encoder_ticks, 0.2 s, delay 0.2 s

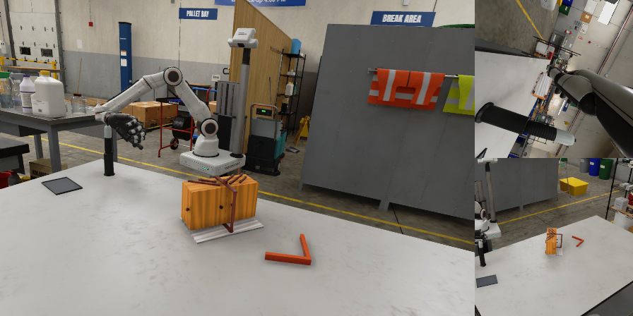R joints 34 32 95 -68 -130 18, 613 -50 156, 68 68 -28, -69 72 8, 0, tips 91 136 113, 33 114 149, 7 120 158, -19 111 150, -45 97 129. Torso joints 357. Base. Camera 1332 1049 503, -81 -51 -30, -56 82 10
2432,2417,3134,1279,568,2251,0,91,136,113,33,114,149,7,120,158,-19,111,150,-45,97,129,357,0,0,2048

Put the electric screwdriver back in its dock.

2485,2381,3190,1268,513,2250,0,92,136,114,32,114,149,7,120,158,-19,111,150,-45,97,129,356,0,0,2048
